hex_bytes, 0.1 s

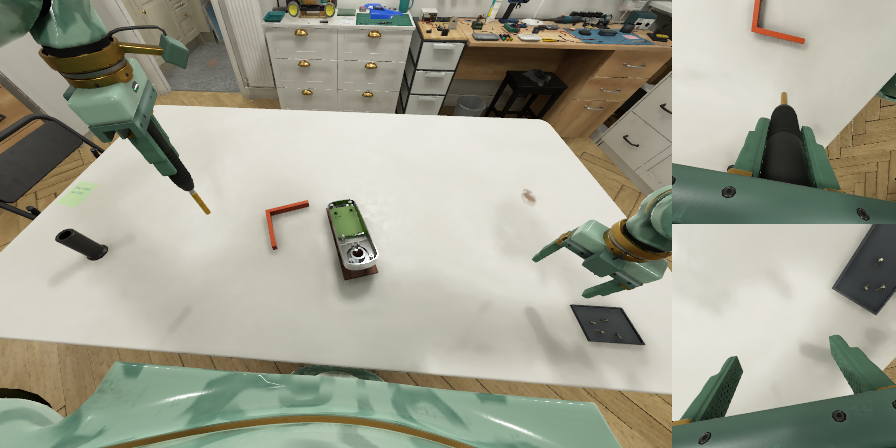R 479 446 181, 0 100 0, 62 0 -79, 90. L -272 238 290, -1 100 0, 29 0 -96, 30. Base. Camera 1310, 0 82 57, 100 0 0

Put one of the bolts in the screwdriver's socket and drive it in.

87C8FD8047FD7F888B2F890D8498087FF7F6814DDD800800800
